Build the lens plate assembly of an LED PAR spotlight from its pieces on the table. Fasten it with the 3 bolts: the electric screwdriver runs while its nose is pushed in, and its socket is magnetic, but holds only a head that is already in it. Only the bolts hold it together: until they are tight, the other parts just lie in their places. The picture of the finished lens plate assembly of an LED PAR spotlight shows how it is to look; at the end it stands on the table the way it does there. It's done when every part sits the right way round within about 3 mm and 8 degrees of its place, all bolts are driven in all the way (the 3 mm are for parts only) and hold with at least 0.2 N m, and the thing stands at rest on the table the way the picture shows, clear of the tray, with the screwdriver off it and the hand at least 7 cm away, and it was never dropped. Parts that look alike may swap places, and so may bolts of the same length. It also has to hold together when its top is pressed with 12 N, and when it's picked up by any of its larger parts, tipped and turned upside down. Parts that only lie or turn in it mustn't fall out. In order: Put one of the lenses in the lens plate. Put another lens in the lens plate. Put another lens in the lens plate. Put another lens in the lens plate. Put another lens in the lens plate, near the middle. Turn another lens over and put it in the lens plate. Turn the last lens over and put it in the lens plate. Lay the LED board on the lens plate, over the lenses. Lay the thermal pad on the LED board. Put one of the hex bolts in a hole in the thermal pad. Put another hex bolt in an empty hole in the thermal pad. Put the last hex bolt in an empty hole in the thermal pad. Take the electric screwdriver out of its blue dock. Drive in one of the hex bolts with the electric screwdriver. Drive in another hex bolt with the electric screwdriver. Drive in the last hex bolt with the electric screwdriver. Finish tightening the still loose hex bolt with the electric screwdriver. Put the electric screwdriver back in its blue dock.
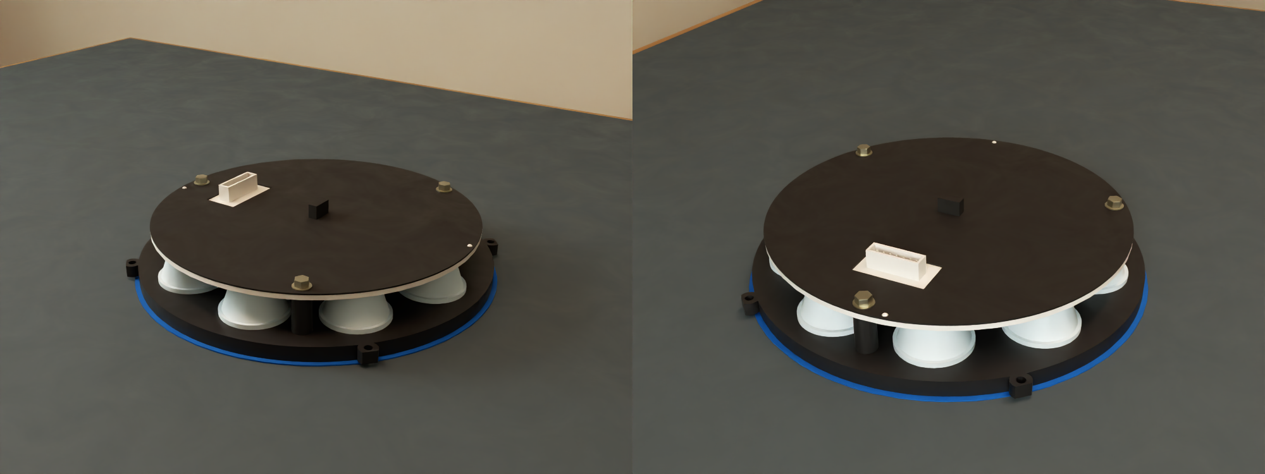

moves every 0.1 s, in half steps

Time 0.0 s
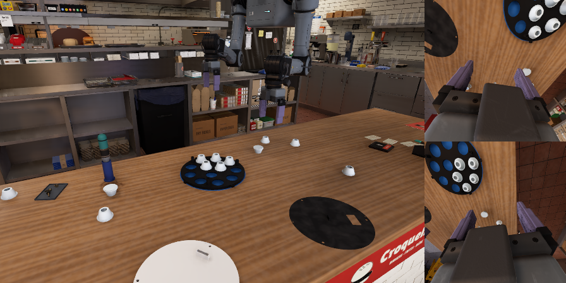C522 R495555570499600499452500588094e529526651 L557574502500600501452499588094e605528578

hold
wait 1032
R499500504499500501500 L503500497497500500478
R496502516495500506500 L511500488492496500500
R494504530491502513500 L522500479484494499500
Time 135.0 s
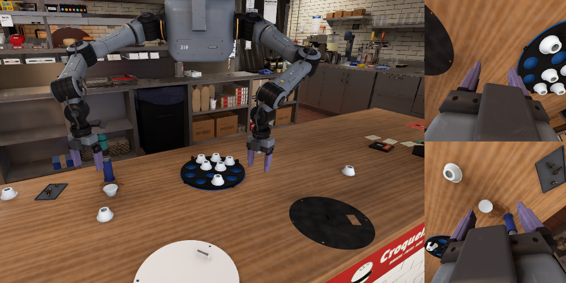C522 R380609462499600499405500531094e362513528 L545614471499600500423500563062e592519519

L600484464500484500500
L602484466500484500500
L598486467500484500500e524476509
L589488468500484500500
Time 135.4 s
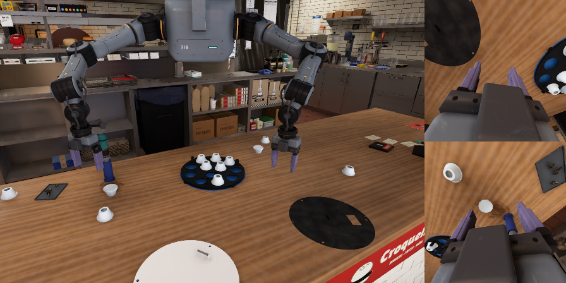C522 R380609462499600499405500531094e362513528 L567611464499600500415499553062e599514522

L583486468500486500500
L564490474500490500500
L543494485501492499500
L522498493
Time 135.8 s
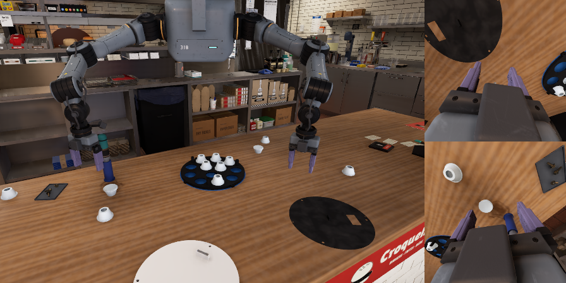C522 R380609462499600499405500531094e362513528 L580609459499600500412499547062e601511522

hold
hold
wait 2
B500500501
B502501510
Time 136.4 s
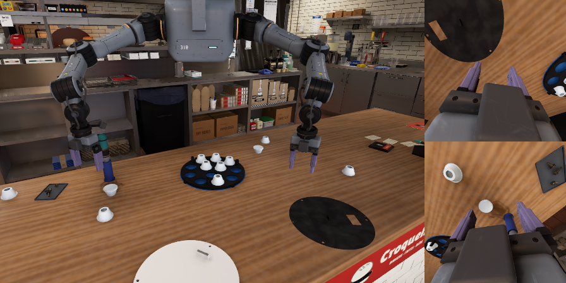C522 R381609461499600499405500531094e362513528 L580609459499600500411499547062e601511522

B506503527
B510505544
B512506555
B512506559
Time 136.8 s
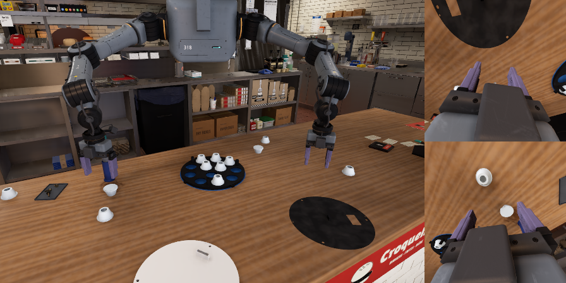C522 R402609444500600498402500518094e372513510 L600609470500600500406500534062e610511533

B511506555
B509505543
B506503526
B503501512
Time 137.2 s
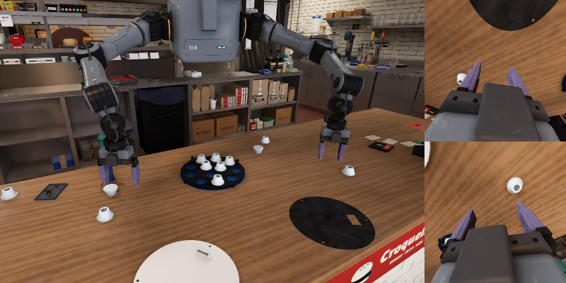C522 R421609432500600499400500506094e386513492 L615609480499600500403499523062e619511547

B503500515
B507501531
B511502548
B513503557
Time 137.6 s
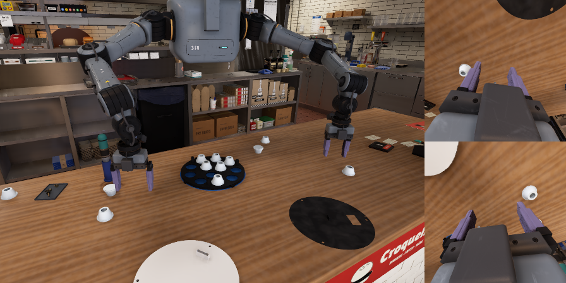C522 R439609423500600498400500496094e395513481 L626609491500600500401500512062e622511556

B513503559
B512503552
B509502539
B505501521
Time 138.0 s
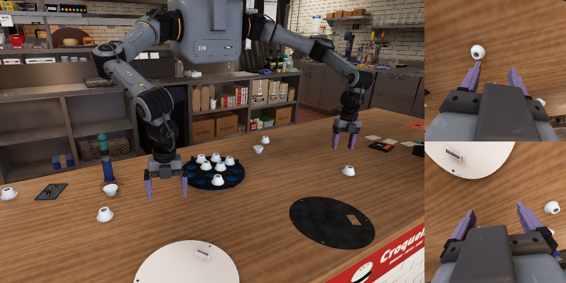C522 R465609414500600499402500482094e415513463 L641609508500600500400500498062e628511573

hold
hold
hold
hold
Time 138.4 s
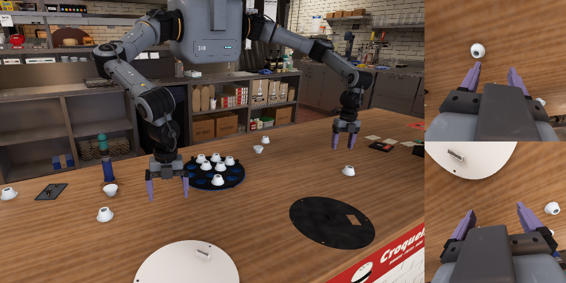C522 R464609414500600498402500481094e416513462 L640609508499600500400499498062e628511574

hold
hold
hold
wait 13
R497500500500498500478
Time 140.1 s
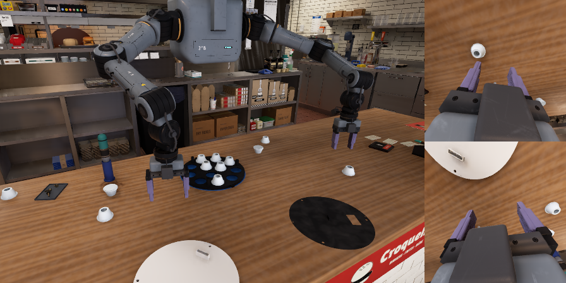C522 R464609414500600498402500481094e416513462 L640609508499600500400499498062e628511574

R482504505500494500500
R461510513500486500500
R433514520500476500500
R415516525500470500500
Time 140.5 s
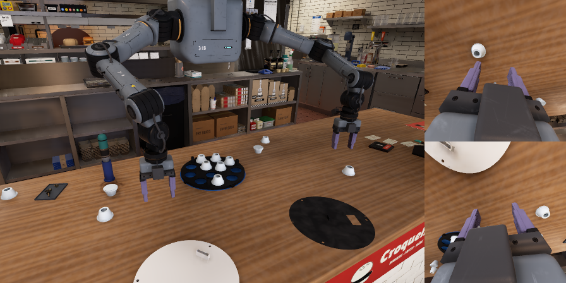C522 R454611417500600498405499468072e409512465 L640609508499600500400499498062e628511574

R405518530500468500500
R405518533500466500500
R404516531500466500500
R404516529501466499500
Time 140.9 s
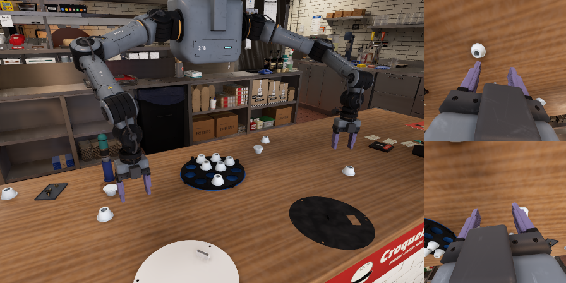C522 R433615424500600499417500445072e394509472 L640609508499600500400499498062e628511574

R402516527501466499500
R405518527500466500500
R408524527500466500500
R416528527500466500500
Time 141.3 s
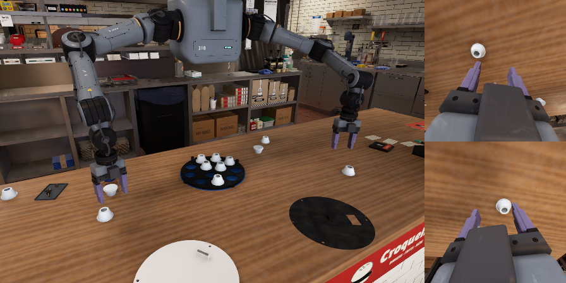C522 R415619429501600499431500427072e384504479 L640609508499600500400499498062e628511574

R432536522500474500500
R451544515500484500500
R473542508500492500500
R490532502
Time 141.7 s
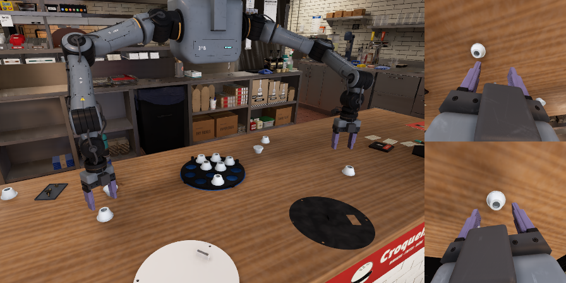C522 R403628433501600500443500418072e382506481 L640609508499600500400499498062e628511574

R497518500
hold
hold
hold
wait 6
